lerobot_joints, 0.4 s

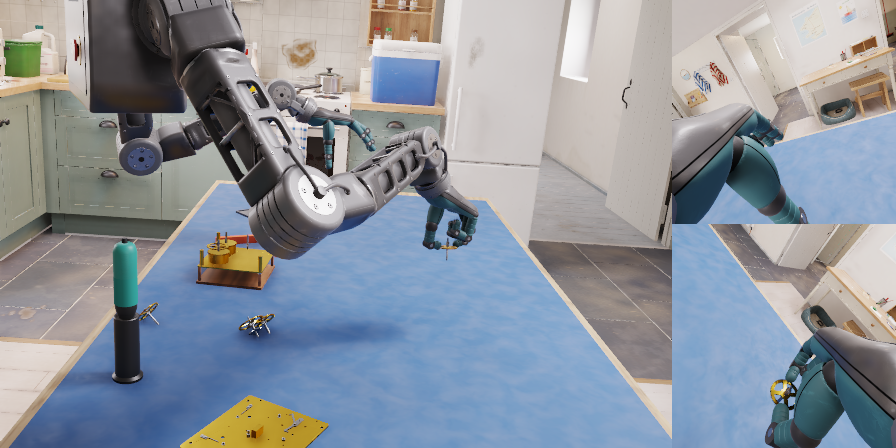R joints 15 41 -28 111 22 -71 36, 531 -254 169, -1 -1 -100, 100 1 -1, 17, tips 17 24 106, 17 67 108, 7 45 65, -10 42 57. L joints 2 20 -5 120 24 -58 12, 552 204 261, 33 -25 -91, -93 10 -36, 96, tips 15 12 123, 21 -106 124, 4 -106 125, -13 -107 122. Torso joints 609. Base. Camera -220 -1253 567, 44 85 -28, 90 -44 6
{"right_j1.pos": 14.6, "right_j2.pos": 41.4, "right_j3.pos": -28.4, "right_j4.pos": 110.6, "right_j5.pos": 22.4, "right_j6.pos": -70.7, "right_j7.pos": 36.3, "right_grip.pos": 18, "right_thumb_x.pos": 17.1, "right_thumb_y.pos": 23.8, "right_thumb_z.pos": 106.3, "right_index_x.pos": 17.3, "right_index_y.pos": 67.5, "right_index_z.pos": 107.7, "right_middle_x.pos": 6.6, "right_middle_y.pos": 44.9, "right_middle_z.pos": 64.6, "right_ring_x.pos": -10.1, "right_ring_y.pos": 42.2, "right_ring_z.pos": 57.2, "left_j1.pos": 1.8, "left_j2.pos": 20.3, "left_j3.pos": -5.5, "left_j4.pos": 120.0, "left_j5.pos": 24.5, "left_j6.pos": -58.5, "left_j7.pos": 12.0, "left_grip.pos": 100, "left_thumb_x.pos": 15.0, "left_thumb_y.pos": 12.0, "left_thumb_z.pos": 123.1, "left_index_x.pos": 21.1, "left_index_y.pos": -105.7, "left_index_z.pos": 124.2, "left_middle_x.pos": 4.0, "left_middle_y.pos": -106.2, "left_middle_z.pos": 125.3, "left_ring_x.pos": -12.6, "left_ring_y.pos": -106.9, "left_ring_z.pos": 121.5, "t1.pos": 609.1, "forward.pos": 0.0, "left.pos": 0.0, "turn_left.pos": 0.0}

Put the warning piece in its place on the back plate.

{"right_j1.pos": 14.5, "right_j2.pos": 41.5, "right_j3.pos": -28.3, "right_j4.pos": 110.7, "right_j5.pos": 22.4, "right_j6.pos": -70.5, "right_j7.pos": 36.3, "right_grip.pos": 14, "right_thumb_x.pos": 16.8, "right_thumb_y.pos": 25.3, "right_thumb_z.pos": 105.3, "right_index_x.pos": 17.2, "right_index_y.pos": 63.9, "right_index_z.pos": 106.1, "right_middle_x.pos": 6.6, "right_middle_y.pos": 45.0, "right_middle_z.pos": 64.5, "right_ring_x.pos": -10.1, "right_ring_y.pos": 42.2, "right_ring_z.pos": 57.1, "left_j1.pos": 1.9, "left_j2.pos": 20.2, "left_j3.pos": -5.6, "left_j4.pos": 120.0, "left_j5.pos": 24.3, "left_j6.pos": -58.5, "left_j7.pos": 12.0, "left_grip.pos": 100, "left_thumb_x.pos": 15.0, "left_thumb_y.pos": 12.0, "left_thumb_z.pos": 123.1, "left_index_x.pos": 21.1, "left_index_y.pos": -105.7, "left_index_z.pos": 124.2, "left_middle_x.pos": 4.0, "left_middle_y.pos": -106.2, "left_middle_z.pos": 125.3, "left_ring_x.pos": -12.6, "left_ring_y.pos": -106.9, "left_ring_z.pos": 121.5, "t1.pos": 609.1, "forward.pos": -6.4, "left.pos": -13.2, "turn_left.pos": 9.4}
